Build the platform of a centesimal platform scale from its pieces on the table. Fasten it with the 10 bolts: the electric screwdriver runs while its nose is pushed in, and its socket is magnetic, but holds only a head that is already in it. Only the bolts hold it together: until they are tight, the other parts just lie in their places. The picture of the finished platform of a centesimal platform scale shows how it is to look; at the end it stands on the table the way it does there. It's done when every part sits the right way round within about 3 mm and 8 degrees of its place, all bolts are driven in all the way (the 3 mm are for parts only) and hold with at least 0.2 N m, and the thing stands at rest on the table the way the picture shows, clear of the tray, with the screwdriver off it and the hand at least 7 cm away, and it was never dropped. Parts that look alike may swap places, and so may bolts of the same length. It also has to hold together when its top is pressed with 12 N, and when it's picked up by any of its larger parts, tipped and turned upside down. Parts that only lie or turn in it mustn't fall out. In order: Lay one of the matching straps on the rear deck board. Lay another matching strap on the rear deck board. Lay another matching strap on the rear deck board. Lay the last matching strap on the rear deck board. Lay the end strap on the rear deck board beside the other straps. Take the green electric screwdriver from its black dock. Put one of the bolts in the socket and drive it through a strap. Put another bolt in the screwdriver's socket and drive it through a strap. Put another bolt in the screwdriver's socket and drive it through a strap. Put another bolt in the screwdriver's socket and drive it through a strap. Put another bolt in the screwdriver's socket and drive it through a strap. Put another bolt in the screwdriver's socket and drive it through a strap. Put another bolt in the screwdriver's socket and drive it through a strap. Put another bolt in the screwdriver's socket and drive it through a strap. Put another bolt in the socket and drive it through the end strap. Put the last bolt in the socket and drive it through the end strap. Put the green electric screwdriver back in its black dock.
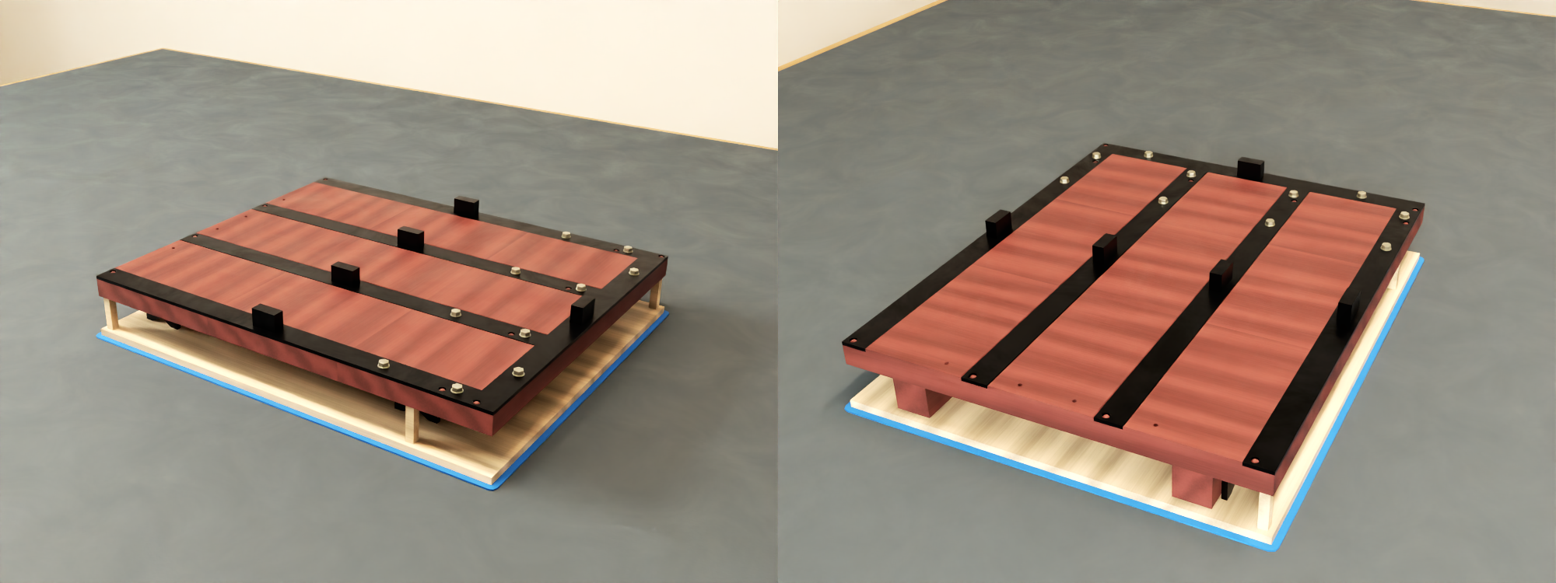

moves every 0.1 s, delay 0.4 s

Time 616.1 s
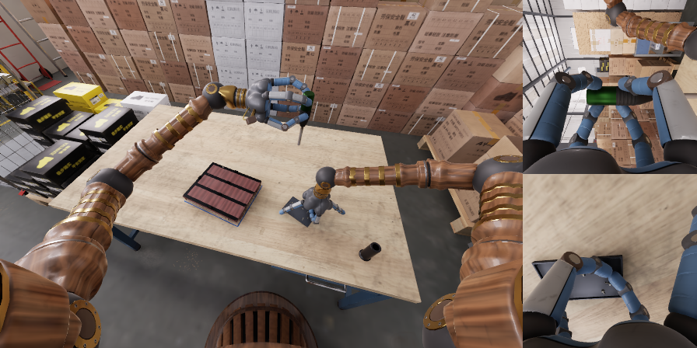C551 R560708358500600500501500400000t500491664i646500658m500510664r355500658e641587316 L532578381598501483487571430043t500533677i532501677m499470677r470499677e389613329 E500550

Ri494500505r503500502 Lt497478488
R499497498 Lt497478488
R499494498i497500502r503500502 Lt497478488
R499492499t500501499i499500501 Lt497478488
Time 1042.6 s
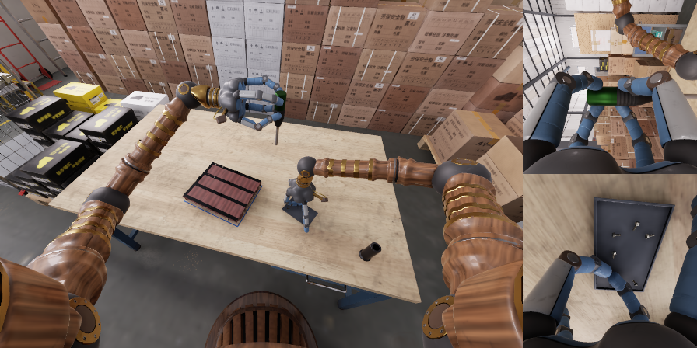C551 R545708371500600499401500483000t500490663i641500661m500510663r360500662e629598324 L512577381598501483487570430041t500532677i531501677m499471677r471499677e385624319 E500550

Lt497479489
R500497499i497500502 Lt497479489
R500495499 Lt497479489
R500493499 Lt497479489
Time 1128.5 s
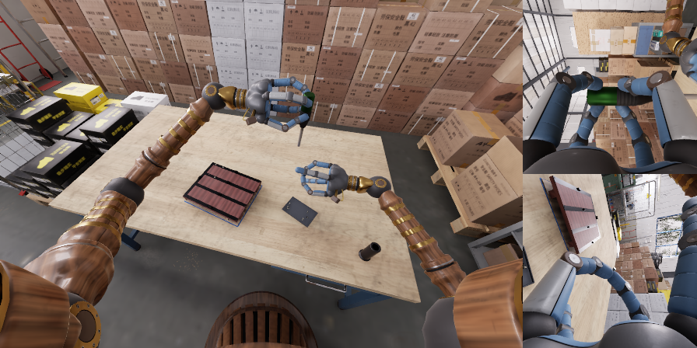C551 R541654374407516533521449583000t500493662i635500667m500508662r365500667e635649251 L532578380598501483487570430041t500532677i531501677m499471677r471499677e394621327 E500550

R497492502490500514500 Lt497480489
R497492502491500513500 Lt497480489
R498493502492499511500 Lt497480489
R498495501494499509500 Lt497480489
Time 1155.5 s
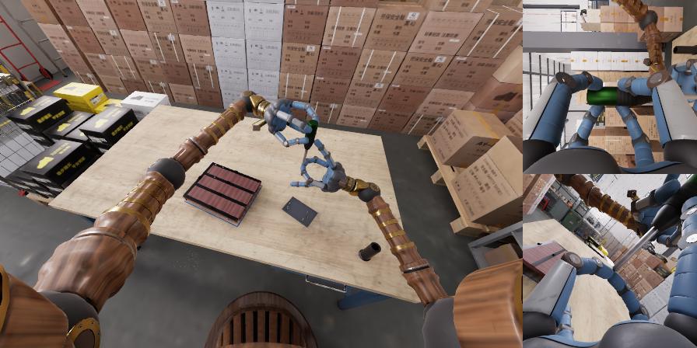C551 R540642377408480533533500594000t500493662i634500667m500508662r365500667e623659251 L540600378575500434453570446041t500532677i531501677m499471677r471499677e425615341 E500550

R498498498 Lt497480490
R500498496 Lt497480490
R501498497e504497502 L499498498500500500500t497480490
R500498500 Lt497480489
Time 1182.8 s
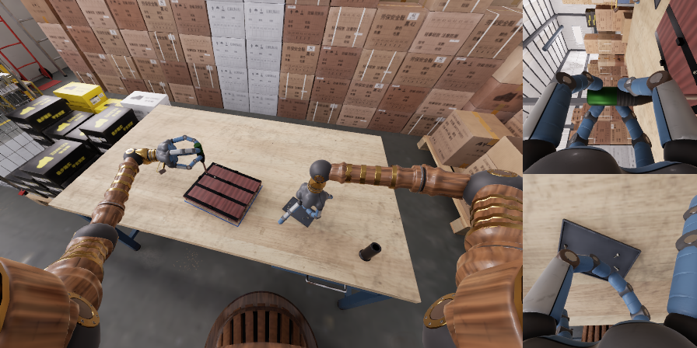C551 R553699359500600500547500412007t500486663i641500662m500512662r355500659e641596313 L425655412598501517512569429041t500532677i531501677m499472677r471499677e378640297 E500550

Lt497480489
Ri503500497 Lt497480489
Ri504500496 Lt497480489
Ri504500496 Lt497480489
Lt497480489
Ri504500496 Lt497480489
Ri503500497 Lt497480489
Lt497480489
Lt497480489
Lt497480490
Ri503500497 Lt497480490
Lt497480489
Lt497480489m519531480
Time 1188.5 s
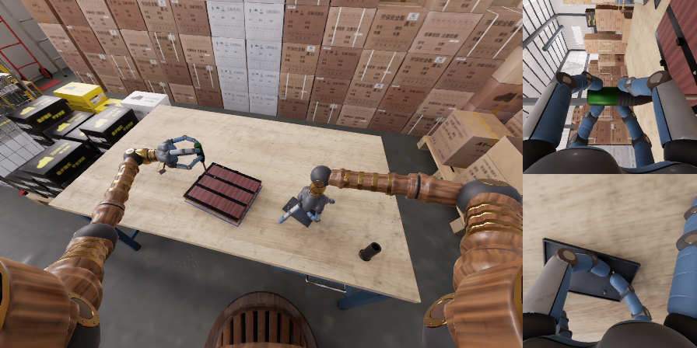C551 R556709361500600500537500407009t500486662i643500661m500514662r354500657e641602311 L425655412598501517512569429041t500532677i531501677m499472677r471499677e378640298 E500550

Rt500504501i504500496m500496501 Lt497480489
Rt500504501m500496501 Lt497480489
Rm500496501 Lt497480489
Rt500501500i503500497m500498499r503500502 Lt497480490
Rt500500499i501500499r506500505 Lt497480490
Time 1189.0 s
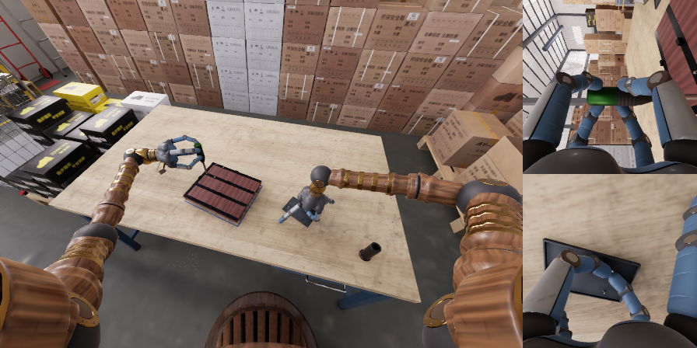C551 R556709361500600500537500407000t500490662i641500662m500510662r354500657e641602311 L425655412598501517512569429041t500532677i531501677m499472677r471499677e378640298 E500550

Ri500500499r508500506 Lt497480489
Ri501500500 Lt497480489
Ri501500499r505500504 Lt497480489
Rm500499500r504500503 Lt497480489
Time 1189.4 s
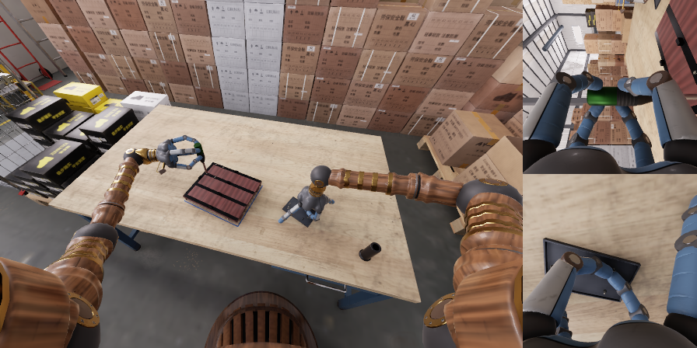C551 R556709361500600500537500407000t500493662i640500663m500508662r356500659e641602311 L425655412598501517512569429041t500532677i531501677m499472677r471499677e378640298 E500550

Ri499500501 Lt497480489
Ri497500502 Lt497480489
Ri497500502 Lt497480490
R501501498i499500500r502500502 Lt497480490
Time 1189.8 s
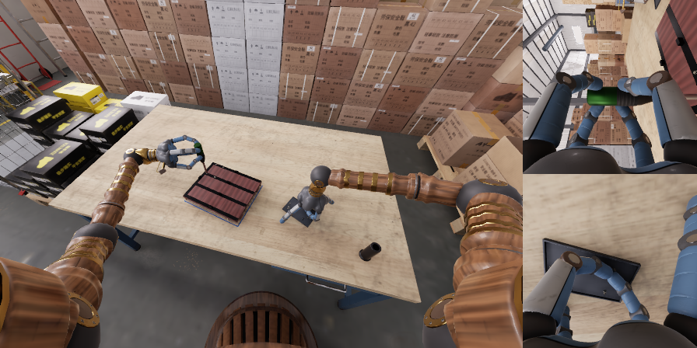C551 R556709361500600500537500407000t500492661i639500663m500508661r363500665e641602311 L425655412598501517512569429041t500532677i531501677m499472677r471499677e378640298 E500550

R501500498i497500502 Lt497480489
R501498498 Lt497480489
R501497498 Lt497480489
R501495498 Lt497480489
R500493499 Lt497480489
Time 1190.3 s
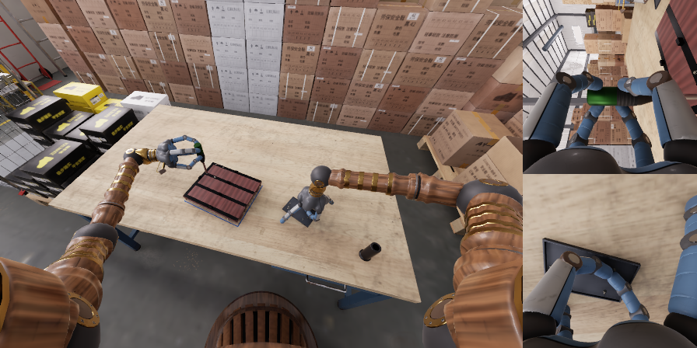C551 R556709361500600500537500407000t500492662i637500665m500508662r364500665e641602311 L425655412598501517512569429041t500532677i531501677m499472677r471499677e378640298 E500550

R500493499 Lt497480489
R500493499 Lt497480489
R500494499 Lt497480490
R500496499 Lt497480490
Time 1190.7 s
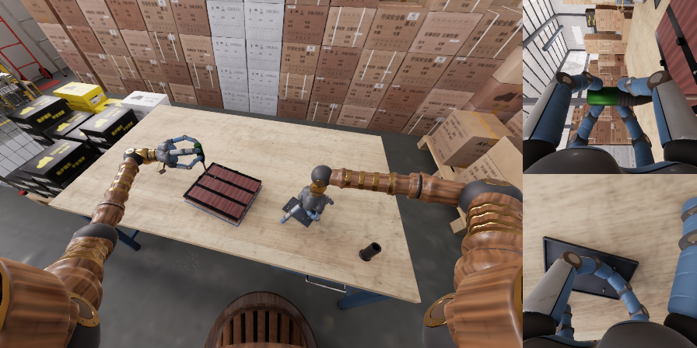C551 R556708361500600500537500407000t500492662i634500667m500508662r365500667e641601311 L425654412598501517512569429041t500532677i531501677m499472677r471499677e378640297 E500550

R501498499 Lt497480489
Lt497480489
Lt497480489
R500499499 Lt497480489
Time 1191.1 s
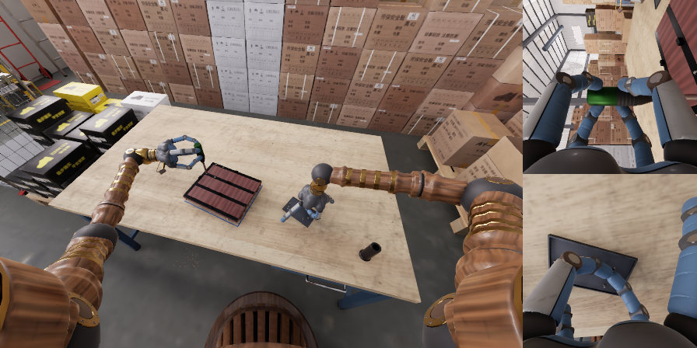C551 R556705361500600500537500407000t500492662i634500667m500508662r365500667e642600311 L425655412598501517512569429041t500532677i531501677m499472677r471499677e378640297 E500550

Lt497480489
Lt497480489
Lt497480489
Lt497480490
Lt497480490
Lt497480489
Lt497480489
Lt497480489
Lt497480489
Lt497480489
Lt497480489
Lt497480490
Lt497480490
Lt497480489
Lt497480489
Lt497480489
Lt497480489
Lt497480489
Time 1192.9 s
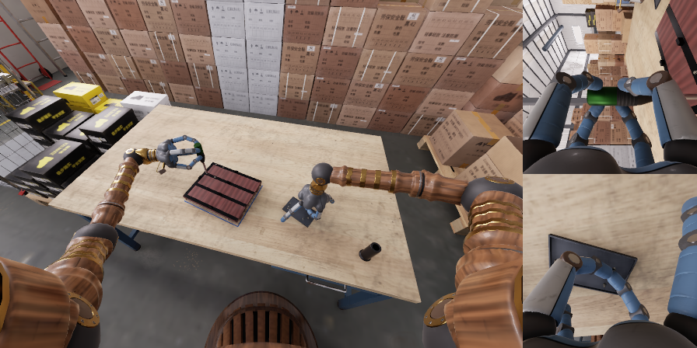C551 R556705361500600500537500407000t500492662i634500667m500508662r365500667e642600311 L425655412598501517512569429041t500532677i531501677m499472677r471499677e378640297 E500550

Lt497480489
Lt497480489
Lt497480490
Lt497480490
Lt497480489
Lt497480489
Lt497480489
Lt497480489
Lt497480489
Lt497480489
Lt497480490
Lt497480490
Lt497480489
Lt497480489
Lt497480489
Lt497480489
Lt497480489
Lt497480489
Lt497480489
Lt497480490
Lt497480490
Lt497480489
Lt497480489
Lt497480489
Lt497480489
Lt497480489
Lt497480489
Lt497480490
Lt497480490
Lt497480489
Lt497480489
Lt497480489
Lt497480489
Lt497480489
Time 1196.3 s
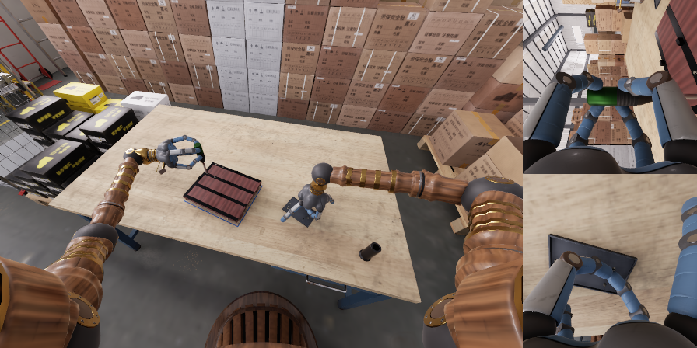C551 R556705361500600500537500407000t500492662i634500667m500508662r365500667e642600311 L425655412598501517512569429041t500532677i531501677m499472677r471499677e378640297 E500550

Lt497480489
Lt497480489
L501499499t497480490
L502500499t497480490
Rm500499499 L502500499t497480489
L501500499t497480489
L501500499t497480489
L500499498t497480489
L501499498t497480490r531519480
L502499498t497480490
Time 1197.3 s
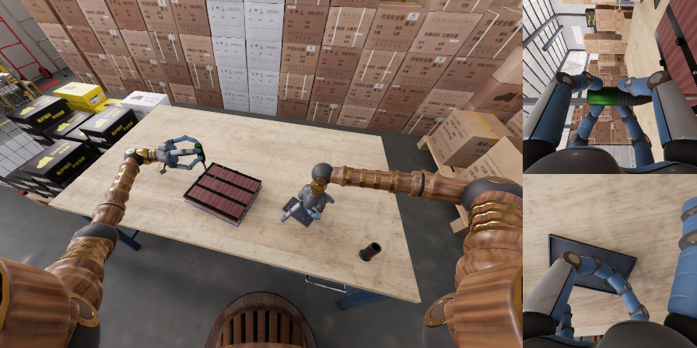C551 R556705361500600500537500407000t500492662i634500667m500508662r365500667e642600311 L425655412598501517512569429041t500532677i531501677m499472677r471499677e378640298 E500550

L502499499t497480490
L500499500t497480490
L499499499t497480489
L500499497t497480489
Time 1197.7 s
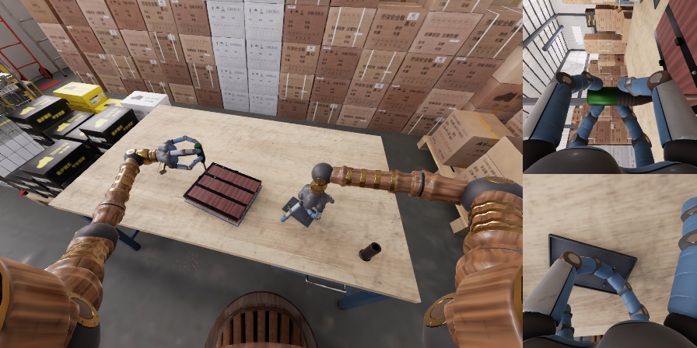C551 R556705361500600500537500407000t500492662i634500667m500508662r365500667e642600311 L425655412598501517512569429041t500531677i531501677m499472677r471499677e378640298 E500550

L501499497t497480489
L501499500t497480489
Lt497480490
L499499498t497480490
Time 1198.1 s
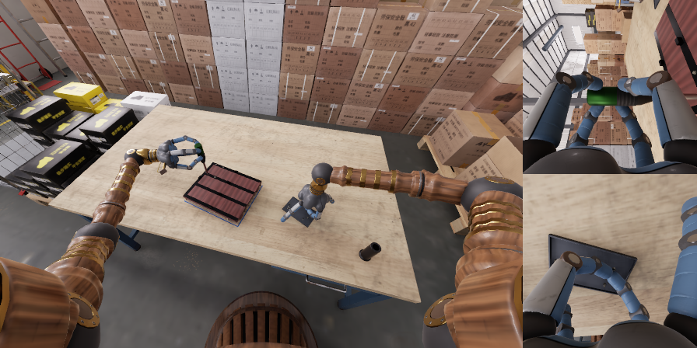C551 R556705361500600500537500407000t500492662i634500667m500508662r365500667e642600311 L425655412598501517512569429041t500532677i531501677m499472677r471499677e378640298 E500550

L500499497t497480490
L502499498t497480489
Lt497480489
L500499500t497480490
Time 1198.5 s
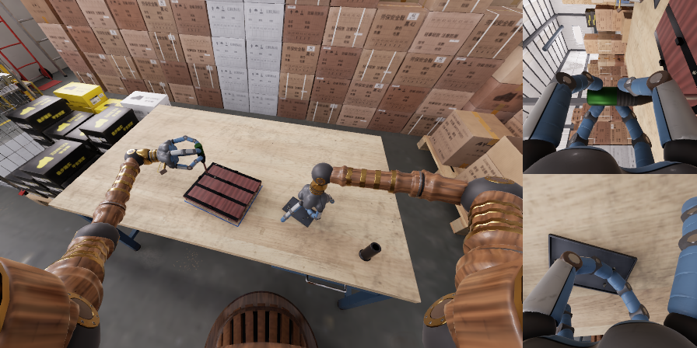C551 R556705361500600500537500407000t500492662i634500667m500508662r365500667e642600311 L425655412598501517512569429041t500531677i531501677m499472677r471499677e378640298 E500550

Lt497480490
L500500497t497480490
L501500497t497480489
L502500500t497480489
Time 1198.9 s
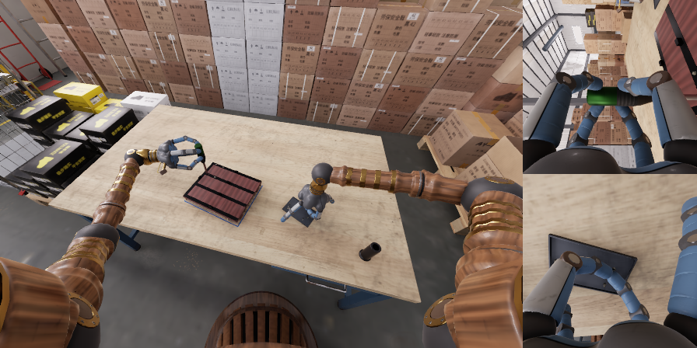C551 R556705361500600500537500407000t500492662i634500667m500508662r365500667e642600311 L425655412598501517512569429041t500531677i531501677m499471677r471498677e378640298 E500550

L502500501t497480490
L499500499t497480490
Lt497480489
L502500497t497480489
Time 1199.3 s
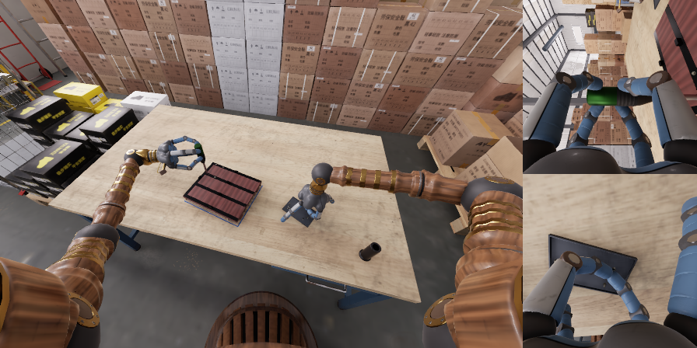C551 R556705361500600500537500407000t500492662i634500667m500508662r365500667e642600311 L425655412598501517512569429041t500531677i531501677m499472677r471498677e378640298 E500550

Lt497480489
L501501499t497480490
L499502500t497480490
L500501500t497480490
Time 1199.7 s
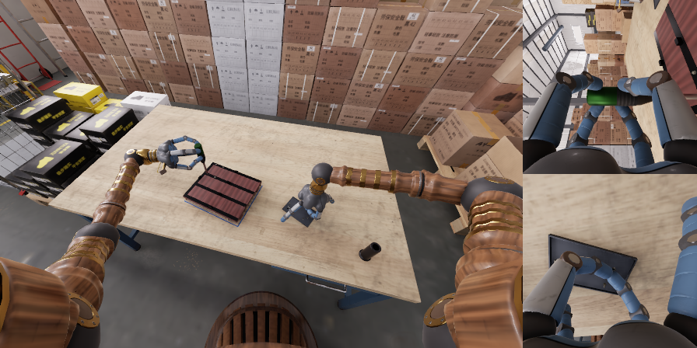C551 R556705361500600500537500407000t500492662i634500667m500508662r365500667e642600311 L425656412598501517512569429041t500531677i531501677m499471677r471498677e378640298 E500550

Lt497480489
Lt497480489
Lt497480489
Lt497480489
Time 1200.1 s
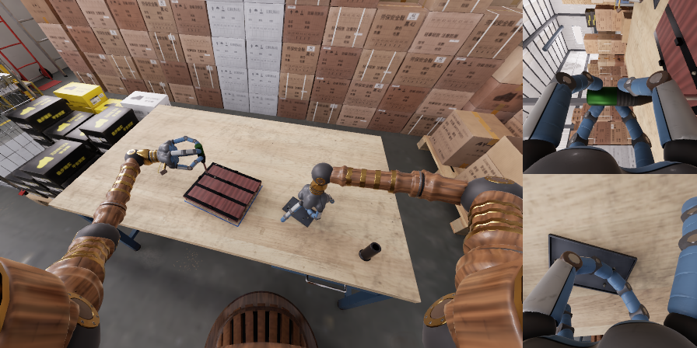C551 R556705361500600500537500407000t500492662i634500667m500508662r365500667e642600311 L425656412598501517512569429041t500531677i531501677m499471677r471498677e378640298 E500550

Lt497480489
Lt497480490
Lt497480490
Lt497480489
Lt497480489
Lt497480489
Lt497480489
Lt497480489
Lt497480489
Lt497480490
Lt497480490
Lt497480489m519532479
Lt497480489
Lt497480489
Lt497480489
Lt497480489
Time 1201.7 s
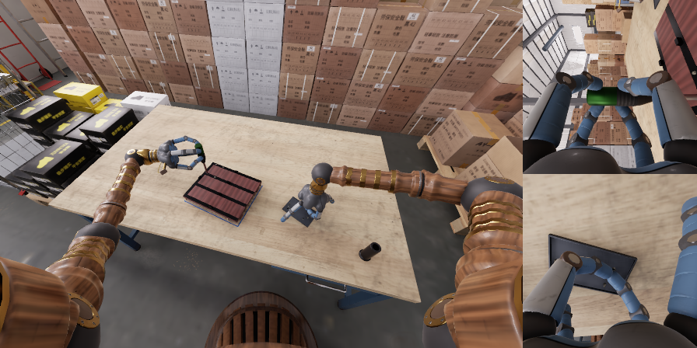C551 R556705361500600500537500407000t500492662i634500667m500508662r365500667e642600311 L425656412598501517512569429041t500531677i531501677m499471677r471498677e379640298 E500550

Lt497480489
Lt497480490
Lt497480490
Lt497480489
Lt497480489
Lt497480489
Lt497480489
Lt497480489
Lt497480489
Lt497480490
Lt497480490
Lt497480490
Lt497480489
Lt497480489
Lt497480489
Lt497480489
Lt497480489
Lt497480490
Lt497480490
Lt497480489
Lt497480489
Lt497480489
Lt497480489
Lt497480490
Lt497480490
Lt497480489
Lt497480489
Lt497480489
Lt497480489
Lt497480490
L500499499t497480490
L500498499t497480489
L500496499t497480489
L500495499t497480489
Lt497480489
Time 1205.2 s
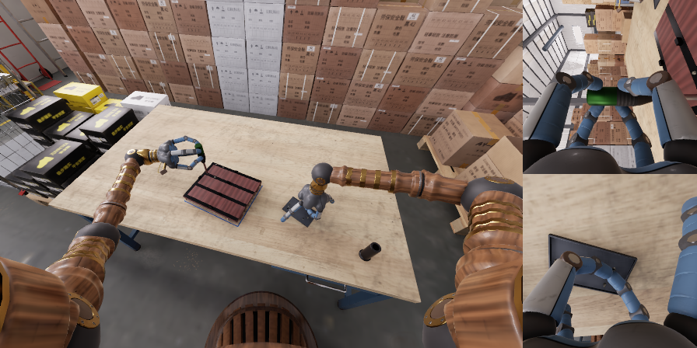C551 R556705361500600500537500407000t500492662i634500667m500508662r365500667e642600311 L425656412598501517512569429041t500531677i531501677m499471677r471498677e379640298 E500550

Lt497480489
Lt497480489
Lt497480489
Lt497480489
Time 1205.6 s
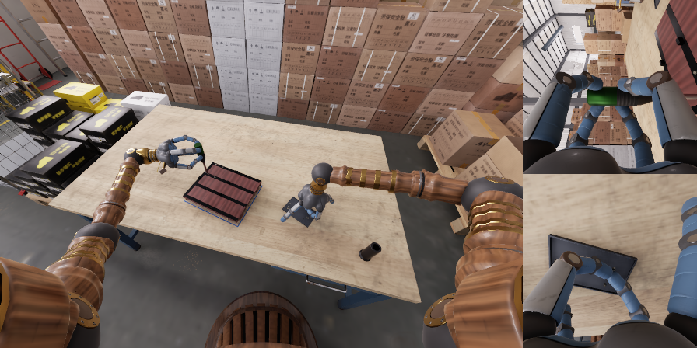C551 R556705361500600500537500407000t500492662i634500667m500508662r365500667e642600311 L425655412598501517512569429041t500532677i531501677m499472677r471499677e378640298 E500550

Lt497480489
Lt497480489
Lt497480489
Lt497480489
Lt497480489
Lt497480489
Lt497480489
Lt497480489
Lt497480489
Lt497480489
Lt497480489
Lt497480489
Lt497480489
Lt497480489
Lt497480489
Lt497480489
Lt497480489
Lt497480489
Lt497480489
Lt497480489
Lt497480489
Lt497480489
Lt497480489
Lt497480489
Lt497480489
Lt497480489
Lt497480489
Lt497480489
Lt497480489
Lt497480489
Lt497480489
Lt497480489
Lt497480489
Lt497480489
Lt497480489
Lt497480489
Lt497480489
Lt497480489
Lt497480489
Lt497480489
Lt497480489
Lt497480489
Lt497480489
Lt497480489
Lt497480489
Lt497480489
Lt497480489
Lt497480489
Lt497480489
Lt497480489
L500499498t497480489
L501500497t497480489
L501500498t497480489
L501500499t497480489
L500499498t497480489
Lt497480489
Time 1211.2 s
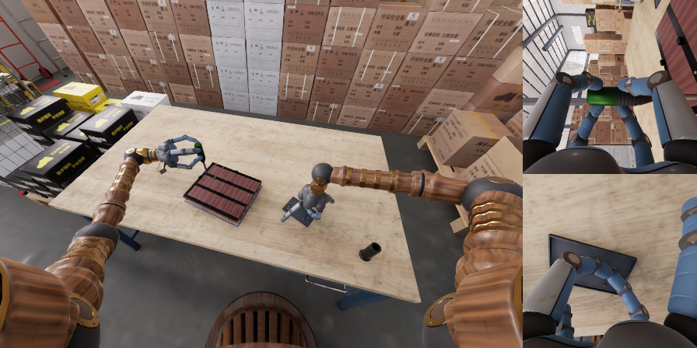C551 R556705361500600500537500407000t500492662i634500667m500508662r365500667e642600311 L425655412598501517512569429041t500532677i531501677m499472677r471499677e378640298 E500550

L501498498t497480489
Lt497480489
L501499499t497480489
L499499499t497480489
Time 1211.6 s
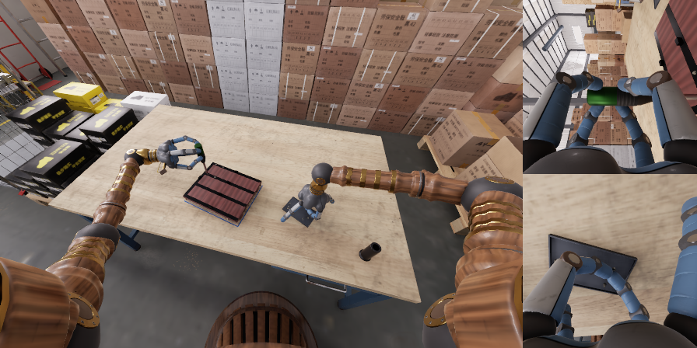C551 R556705361500600500537500407000t500492662i634500667m500508662r365500667e642600311 L425655412598501517512569429041t500532677i531501677m499472677r471499677e378640298 E500550

L500499498t497480489
L502499497t497480489
L502499498t497480489
L501499501t497480489
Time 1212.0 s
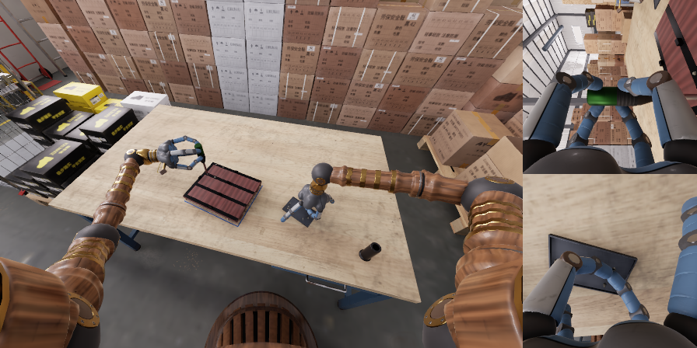C551 R556705361500600500537500407000t500492662i634500667m500508662r365500667e642600311 L425655412598501517512569429041t500532677i531501677m499472677r471499677e379641298 E500550

L500499500t497480489
L499499498t497480489
L500498497t497480489
L503497498t497480489
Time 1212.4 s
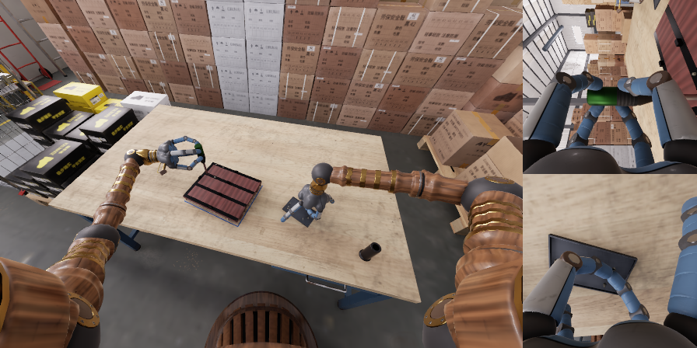C551 R556705361500600500537500407000t500492662i634500667m500508662r365500667e642600311 L426655411598501517512569429041t500531677i531501677m499472677r471499677e379641297 E500550

L501498500t497480489
L498499501t497480489
L499499498t497480489
L501498496t497480489
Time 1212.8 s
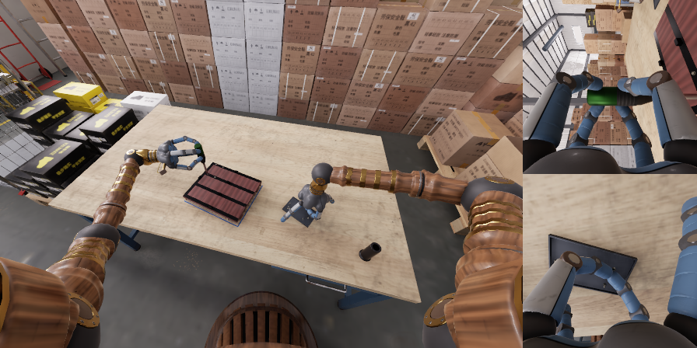C551 R556705361500600500537500407000t500492662i634500667m500508662r365500667e642600311 L426656411598501517512569429040t500531677i531502677m499472677r471499677e379641297 E500550

L502498497t497480489e498497502
L502499500t497480489
L500499500t497480489
L498499498t497480489
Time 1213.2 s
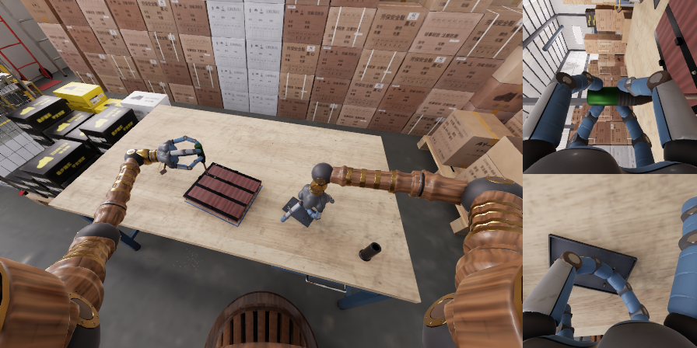C551 R556705361500600500537500407000t500492662i634500667m500508662r365500667e642600311 L425656411598501517512569429040t500532677i531502677m499472677r471499677e379641297 E500550

L500498497t497480489
L504498497t497480489
L503499499t497480489
L500500500t497480490
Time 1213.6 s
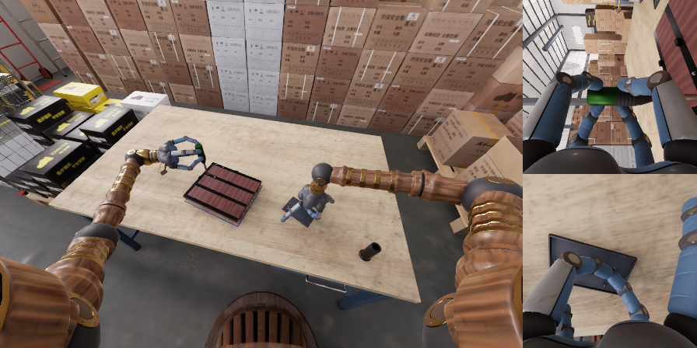C551 R556705361500600500537500407000t500492662i634500667m500508662r365500667e642600311 L426656412598501517512569429041t500531677i531501677m499472677r471499677e378640298 E500550

L499500500t497480490
Lt497480489
Lt497480489
Lt497480489
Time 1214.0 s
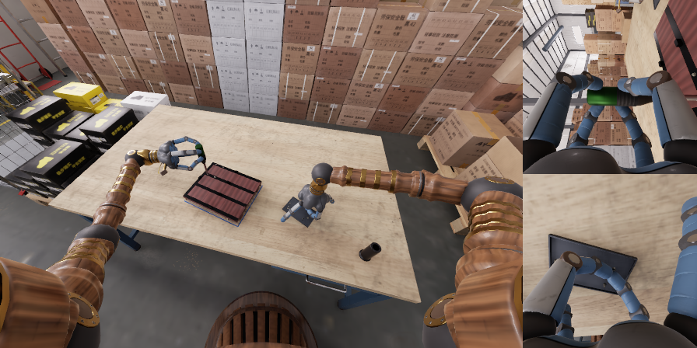C551 R556705361500600500537500407000t500492662i634500667m500508662r365500667e642600311 L426656411598501517512570429040t500531677i531502677m499472677r471498677e378641297 E500550

Lt497480489
Lt497480489
Lt497480489
Lt497480489
Lt497480489
Lt497480489
Lt497480489
Lt497480489
Lt497480489
Lt497480489
Lt497480489
Lt497480489
Lt497480489
Lt497480489
Lt497480489
Lt497480489
Lt497480489
Lt497480489
Lt497480489
Lt497480489
Lt497480489
Lt497480489
Lt497480489
Lt497480489
Lt497480489
Lt497480489
Lt497480489
Lt497480489
Lt497480489
Lt497480489
Lt497480489
Lt497480489
Lt497480489
Lt497480489
Lt497480489
Lt497480489
Lt497480489
Lt497480489
Lt497480489
Lt497480489
Lt497480489
Lt497480489
Lt497480489
Lt497480489
Lt497480489
Lt497480489
Lt497480489
Lt497480489
Lt497480489
Lt497480489
L500501499t497480489
L500503499t497480489
L501503499t497480489
L501504499t497480489
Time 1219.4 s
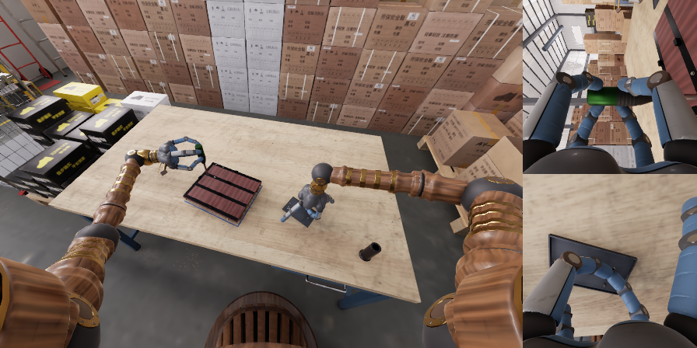C551 R556705361500600500537500407000t500492662i634500667m500508662r365500667e642600311 L426656412598501517512569429041t500532677i531502677m499472677r471499677e378640298 E500550

Lt497480490
L500503498t497480490
L500503498t497480489
Lt497480489
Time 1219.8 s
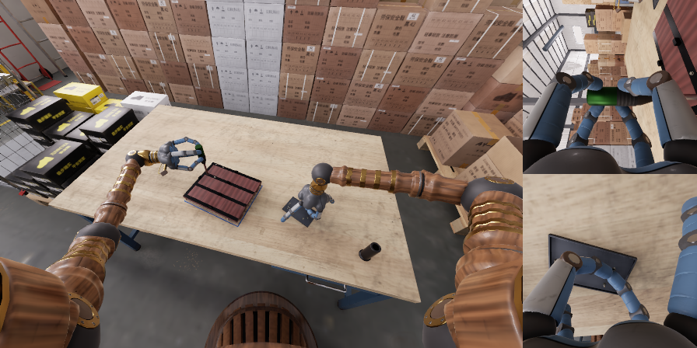C551 R556705361500600500537500407000t500492662i634500667m500508662r365500667e642600311 L425657412598500517512569429041t500531677i531501677m499471677r471498677e379640299 E500550

L501503499t497480489
L501504499t497480490
Lt497480490
L500504498t497480489
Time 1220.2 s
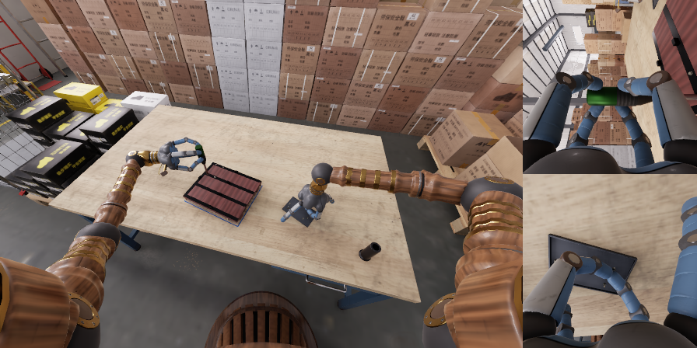C551 R556705361500600500537500407000t500492662i634500667m500508662r365500667e641600312 L425658412598500517512569429041t500531677i531501677m499471677r471498677e379640299 E500550

Lt497480489
L500504498t497480489
Lt497480490
Lt497480490
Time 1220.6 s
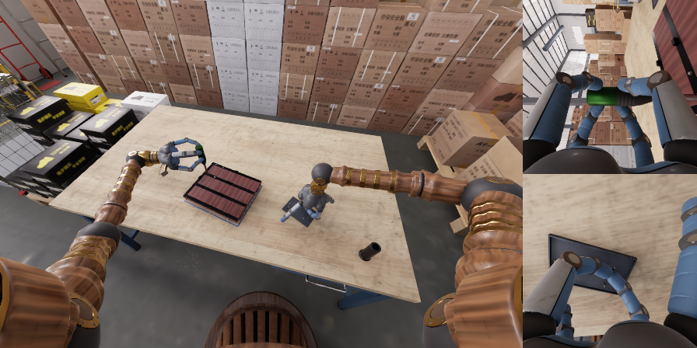C551 R556705361500600500537500407000t500492662i634500667m500508662r365500667e641600312 L425658412598500517512569429041t500531677i531501677m499471677r471498677e379640299 E500550

L500504498t497480489
Lt497480489
L500504499t497480489
L500505499t497480489
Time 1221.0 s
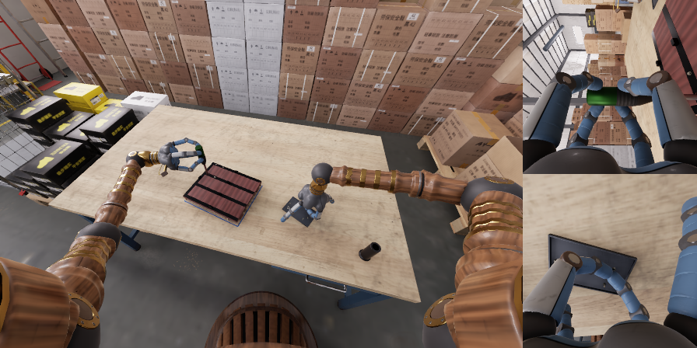C551 R556705361500600500537500407000t500492662i634500667m500508662r365500667e641600312 L425658412598500517512569429041t500531677i531501677m499471677r471498677e379640299 E500550

Lt497480489
Lt497480489
Lt497480489
Lt497480489
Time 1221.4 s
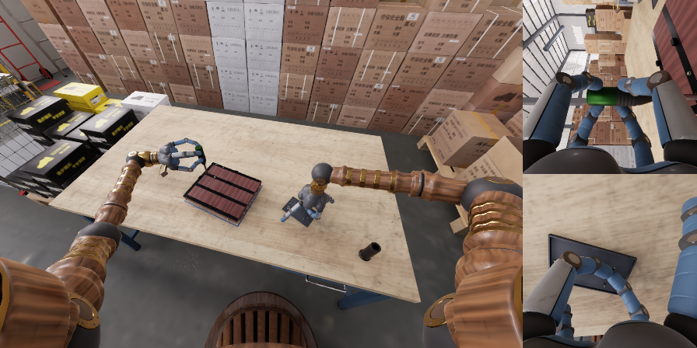C551 R556705361500600500537500407000t500492662i634500667m500508662r365500667e641600312 L425659412598500517512569429041t500531677i531501677m499471677r471498677e379640299 E500550

Lt497480489
Lt497480489
Lt497480489
Lt497480489
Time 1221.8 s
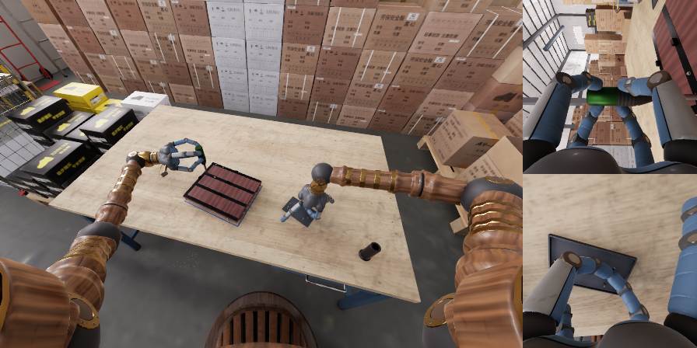C551 R556705361500600500537500407000t500492662i634500667m500508662r365500667e641600312 L425659412598500517512569429041t500531677i531501677m499471677r471498677e379640299 E500550

Lt497480489
Lt497480489
Lt497480489
Lt497480489
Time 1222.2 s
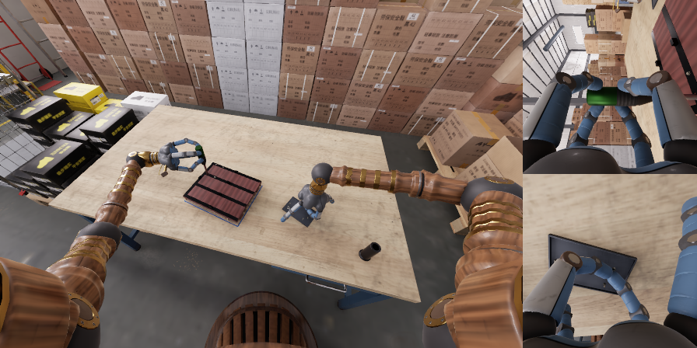C551 R556705361500600500537500407000t500492662i634500667m500508662r365500667e641600312 L425659412598500517512569429041t500531677i531501677m499471677r471498677e379640299 E500550

Lt497480489
Lt497479489i468481479m519531480r530519481
Lt497480489
Lt497480489
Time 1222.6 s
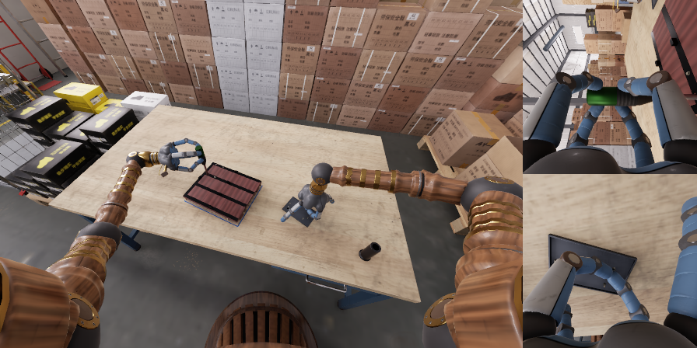C551 R556705361500600500537500407000t500492662i634500667m500508662r365500667e641600312 L425659412598500517512569429041t500531677i531501677m499471677r471498677e379640299 E500550

Lt497480489
Lt497480489
Lt497480489
Lt497480489
Lt497480489
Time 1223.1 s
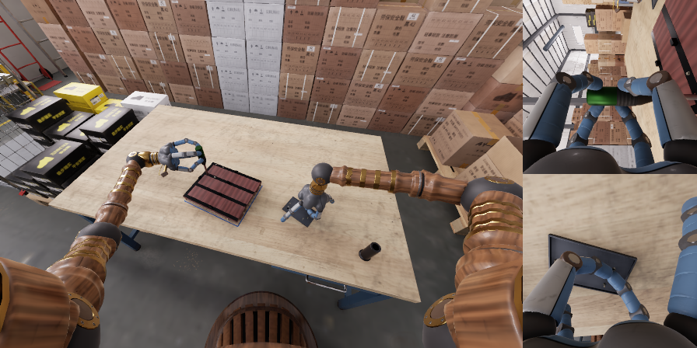C551 R556705361500600500537500407000t500492662i634500667m500508662r365500667e641600312 L425659412598500517512569429041t500531677i531501677m499472677r471498677e379640299 E500550

Lt497480489i468481479
Lt497480489
Lt497480489
Lt497480489
Lt497480489
Lt497480489
Lt497480489
Lt497480489
Lt497480489
Lt497480489
Lt497480489
Lt497480489
Lt497480489
Lt497480489
Lt497480489
Lt497480489
Lt497480489
Lt497480489
Lt497480489
Lt497480489
Lt497480489
Lt497480489
Lt497480489
Lt497480489
Lt497480489
Lt497480489
Lt497480489
Lt497480489
Lt497480489
Lt497480489
Lt497480489
Lt497480489
Lt497480489
Lt497480489
Lt497480489
Lt497480489
Lt497480489
Lt497480489
Lt497480489
Lt497480489
Lt497480489
Lt497480489
Lt497480489
Lt497480489
Lt497480489
Lt497480489
Lt497480489
Lt497480489r530520481
Lt497480489
Lt497480489
Lt497480489
Lt497480489
Lt497480489
Lt497480489
Lt497479489
R500498499 L501501499t497479489
R500492499 L501492498t497480489
R500484499500502500500 L502482497t497480489
R499477500501507503500 L511474495500501500500t497479489r530519481e495500495
R499474501502511505500 L523471492500502500500t497479489m519531480
